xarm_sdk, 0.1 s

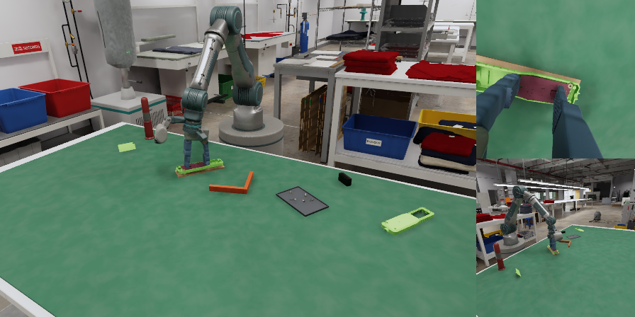R 572 46 34, 14 -11 -98, 79 -59 18, 60. Base. Camera 1442 803 588, -77 -47 -43, -52 86 -2
arm.set_servo_cartesian([572.4, 46.3, 34.2, 169.6, 0.1, 53.0])
arm.set_gripper_position(568)
base.move(0.0, 0.0, 0.0)

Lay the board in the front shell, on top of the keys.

arm.set_servo_cartesian([571.7, 47.8, 33.0, 169.6, 0.1, 53.1])
arm.set_gripper_position(542)
